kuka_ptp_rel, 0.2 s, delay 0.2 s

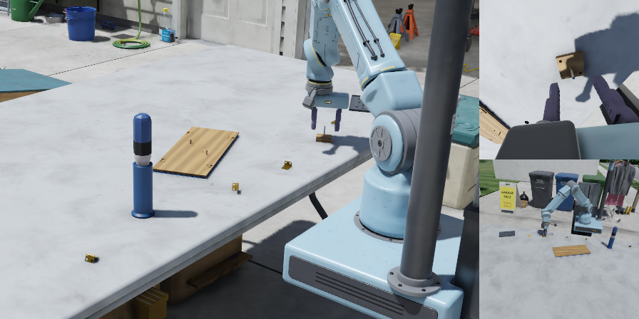R joints 29 47 -19 95 9 48 -10, 470 -367 45, 0 0 -100, -88 -48 0, 48. Torso joints 455. Base. Camera -466 1252 680, 55 -75 -37, -80 -60 4

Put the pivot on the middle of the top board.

PTP_REL {A1 0.67, A2 1.77, A3 0.45, A4 -1.26, A5 0.55, A6 -0.65, A7 -0.16}
GRIP(47.5)
